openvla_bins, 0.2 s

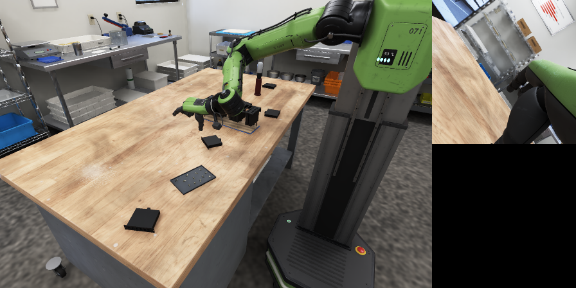R -107 -87 910, -30 43 85, -87 -49 -6, 69, tips 15 -10 123, 15 104 124, 6 44 74, -10 40 66. Base. Camera 606, 0 -84 -54

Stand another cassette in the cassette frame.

128 128 128 128 128 128 185 128 128 128 128 128 128 128 128 128 128 128 128 132 128 128
